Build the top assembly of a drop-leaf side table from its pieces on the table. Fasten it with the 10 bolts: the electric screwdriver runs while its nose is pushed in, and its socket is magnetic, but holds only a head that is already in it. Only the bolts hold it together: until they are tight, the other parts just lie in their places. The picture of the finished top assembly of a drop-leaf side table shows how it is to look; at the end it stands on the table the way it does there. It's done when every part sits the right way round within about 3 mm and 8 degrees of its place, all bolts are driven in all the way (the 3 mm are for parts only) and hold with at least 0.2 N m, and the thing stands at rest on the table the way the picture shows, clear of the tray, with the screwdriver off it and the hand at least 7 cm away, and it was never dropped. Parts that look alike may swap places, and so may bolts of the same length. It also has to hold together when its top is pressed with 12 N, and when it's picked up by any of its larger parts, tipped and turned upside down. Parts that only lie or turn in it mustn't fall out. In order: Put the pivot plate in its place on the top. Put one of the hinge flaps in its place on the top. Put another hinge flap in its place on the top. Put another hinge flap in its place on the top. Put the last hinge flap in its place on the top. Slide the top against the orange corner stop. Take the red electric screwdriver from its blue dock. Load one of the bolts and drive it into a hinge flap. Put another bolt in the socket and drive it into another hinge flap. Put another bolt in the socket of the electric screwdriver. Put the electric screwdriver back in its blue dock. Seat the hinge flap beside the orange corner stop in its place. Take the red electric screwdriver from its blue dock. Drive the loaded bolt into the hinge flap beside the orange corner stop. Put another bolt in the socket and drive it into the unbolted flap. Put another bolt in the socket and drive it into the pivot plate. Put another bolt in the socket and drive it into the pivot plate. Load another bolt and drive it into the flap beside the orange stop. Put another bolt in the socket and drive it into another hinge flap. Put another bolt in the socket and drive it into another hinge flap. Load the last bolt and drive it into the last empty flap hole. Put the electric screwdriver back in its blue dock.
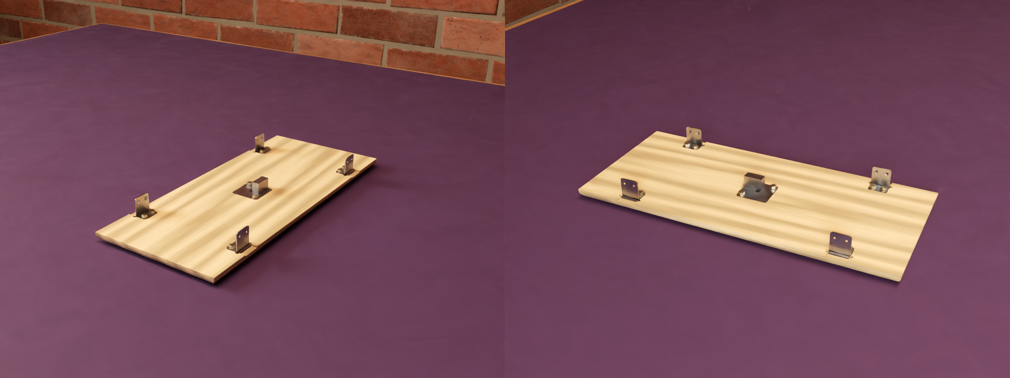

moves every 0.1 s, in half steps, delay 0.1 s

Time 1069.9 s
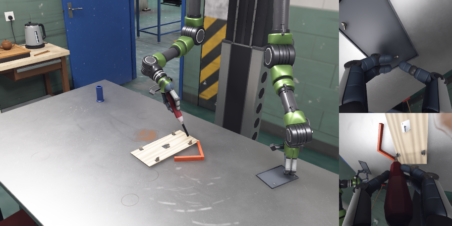C527 R511667579543586473455546577019t500482644i512519646m488518646e533605671 L627709519503600502519498598012t500515630i512486631m488486631e616601570

hold
hold
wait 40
L500504503
L500510503
L500516503
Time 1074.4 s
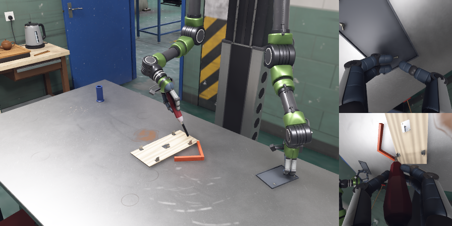C527 R511667579543586473455546577019t500482644i512519646m488518645e533605671 L627710520503600502520498598012t500515630i512486631m488486631e616601570

L500516503
L500514503
L499510502
L499508502
hold
